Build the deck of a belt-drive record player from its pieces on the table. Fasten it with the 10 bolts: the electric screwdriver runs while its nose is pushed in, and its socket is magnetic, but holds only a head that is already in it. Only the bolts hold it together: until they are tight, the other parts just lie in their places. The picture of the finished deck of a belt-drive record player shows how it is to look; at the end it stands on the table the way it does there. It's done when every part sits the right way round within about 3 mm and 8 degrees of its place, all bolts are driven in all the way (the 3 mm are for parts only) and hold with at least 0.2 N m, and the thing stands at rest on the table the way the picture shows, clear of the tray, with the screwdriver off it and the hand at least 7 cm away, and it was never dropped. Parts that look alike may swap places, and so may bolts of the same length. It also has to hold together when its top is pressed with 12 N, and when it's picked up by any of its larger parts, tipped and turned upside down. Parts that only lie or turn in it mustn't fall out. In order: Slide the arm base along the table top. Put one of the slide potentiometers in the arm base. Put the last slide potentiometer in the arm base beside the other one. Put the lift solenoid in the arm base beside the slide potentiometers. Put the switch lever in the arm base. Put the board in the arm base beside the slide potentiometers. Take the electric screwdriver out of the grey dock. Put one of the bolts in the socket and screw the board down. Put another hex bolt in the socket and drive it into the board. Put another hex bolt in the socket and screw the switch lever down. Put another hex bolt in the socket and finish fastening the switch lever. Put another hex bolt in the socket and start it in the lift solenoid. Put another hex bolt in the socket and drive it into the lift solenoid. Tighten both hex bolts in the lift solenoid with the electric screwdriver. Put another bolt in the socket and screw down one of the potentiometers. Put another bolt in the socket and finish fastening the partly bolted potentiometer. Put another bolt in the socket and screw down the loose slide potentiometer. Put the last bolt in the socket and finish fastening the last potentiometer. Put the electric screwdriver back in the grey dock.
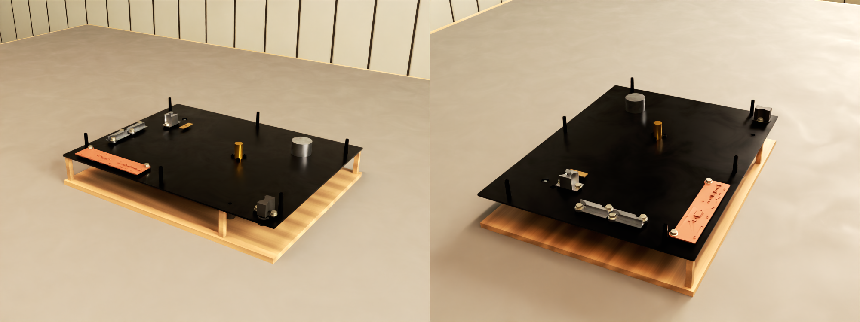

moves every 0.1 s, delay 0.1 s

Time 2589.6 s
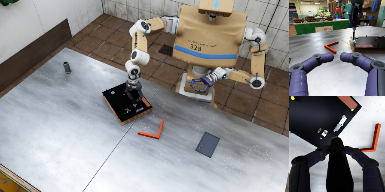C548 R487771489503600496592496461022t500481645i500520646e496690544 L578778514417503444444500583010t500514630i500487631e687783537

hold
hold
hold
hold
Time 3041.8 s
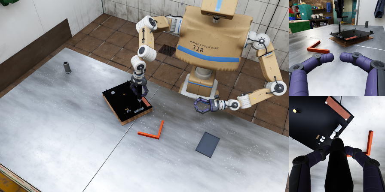C548 R494767494502600498592498460022t500482645i500521646e505687549 L577788488400503501501500600009t500513630i500487631e698765503

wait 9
Ri500460477
hold
hold
hold
hold
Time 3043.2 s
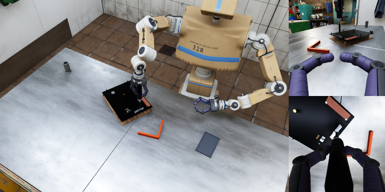C548 R494767494502600498592498460022t500482645i500521646e505687549 L577788488400503501501500600009t500513630i500487631e698765503

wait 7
R501499501
R501502500
R502504500
R501505501
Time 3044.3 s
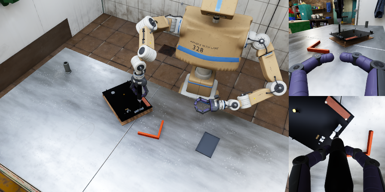C548 R495768494502600499592498460022t500482645i500521646e505688548 L577788488400503501501500600009t500513630i500487631e698765503

R500505501
R500502502
hold
hold
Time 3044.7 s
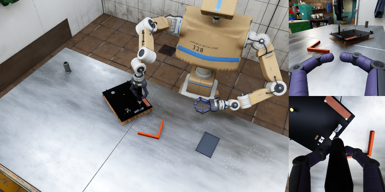C548 R494770494502600498592498460022t500482645i500521646e505689548 L577788488400503501501500600009t500513630i500487631e698765503

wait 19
R501498502
hold
R501499503
R501500503
R500501502
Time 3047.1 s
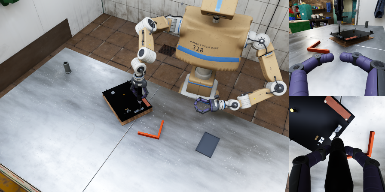C548 R495770494502600498592498460022t500482645i500521646e504689548 L577788488400503501501500600009t500513630i500487631e698765503

R500501501
R501500501
R502500502
R502501502
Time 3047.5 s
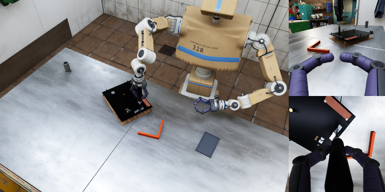C548 R495772494502600498592498460022t500482645i500521646e504689548 L577788488400503501501500600009t500513630i500487631e698765503

R501501502
R501498502
hold
R500498501
hold
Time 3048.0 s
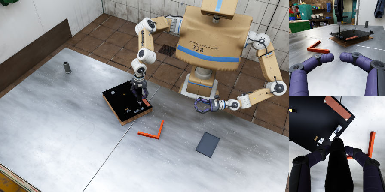C548 R495772494501600498592498460022t500482645i500521646e504689548 L577788488400503501501500600009t500513630i500487631e698765503

hold
R501498502
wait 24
R501502502
R501505502
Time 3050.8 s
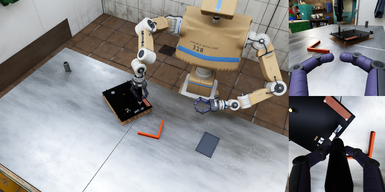C548 R495772494501600498592498460022t500482645i500521646e504689548 L577788488400503501501500600009t500513630i500487631e698765503

R500508502
R500509502
R500508502
R500508502i500460478
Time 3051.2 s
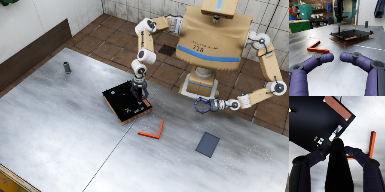C548 R495773494501600498592498460022t500482645i500521646e503690548 L578788488400503501501500600009t500513630i500487631e698765503

R500509502
R500509502
R500509502
hold
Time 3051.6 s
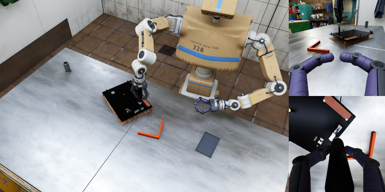C548 R495773494501600498592498460022t500482645i500521646e504691547 L578788488400503501501500600009t500513630i500487631e698765503

hold
R500510502
hold
R500509502
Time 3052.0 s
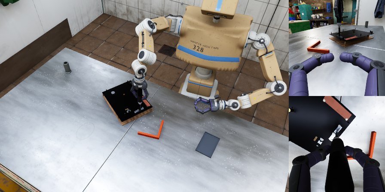C548 R495773494501600498592498460022t500482645i500521646e504691547 L578788488400503501501500600009t500513630i500487631e698765503

hold
hold
hold
hold
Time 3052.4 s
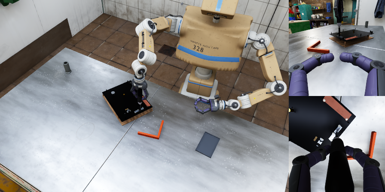C548 R495774494501600498592498460022t500482645i500521646e504691547 L578788488400503501501500600009t500513630i500487631e698765503

R500509503
hold
R499509502
hold
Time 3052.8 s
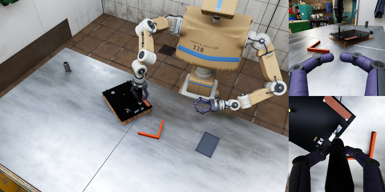C548 R495774494501600498592498460022t500482645i500521646e504691547 L578788488400503501501500600009t500513630i500487631e698765503

R500509502
hold
hold
R500509502
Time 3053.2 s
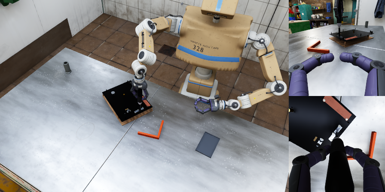C548 R495774494501600498592498460022t500482645i500521646e504691547 L578788488400503501501500600009t500513630i500487631e698765503

hold
R500509503
hold
R500509502
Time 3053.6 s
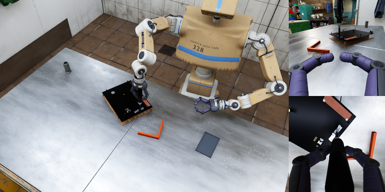C548 R495774494501600498592498460022t500482645i500521646e503691547 L578788488400503501501500600009t500513630i500487631e698765503

hold
R500510502
hold
R500509502
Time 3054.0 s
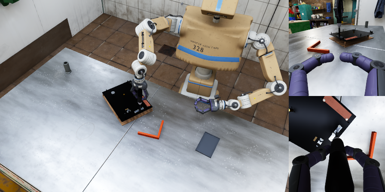C548 R495774494501600498592498460022t500482645i500521646e504691547 L578788488400503501501500600009t500513630i500487631e698765503

hold
hold
hold
hold
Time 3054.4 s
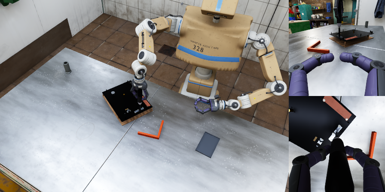C548 R495774494501600498592498460022t500482645i500521646e504691547 L578788488400503501501500600009t500513630i500487631e698765503

hold
hold
Re494534491
hold
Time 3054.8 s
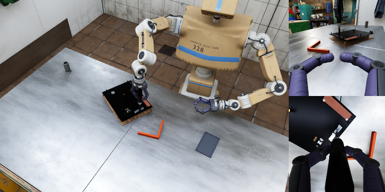C548 R495774493500600497592498460022t500482645i500521646e503695546 L578788488400503501501500600009t500513630i500487631e698765503

hold
Rt500528486
hold
hold
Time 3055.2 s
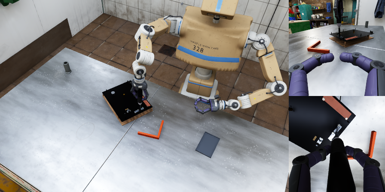C548 R495774493501600497592498460022t500483645i500521646e502698546 L578788488400503501501500600009t500513630i500487631e698765503

hold
hold
hold
hold
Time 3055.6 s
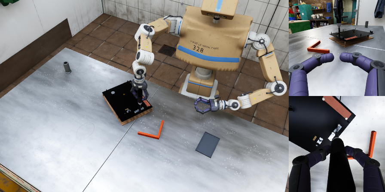C548 R495774493501600497592498460022t500483645i500521646e502698546 L578788488400503501501500600009t500513630i500487631e698765503

hold
hold
hold
hold
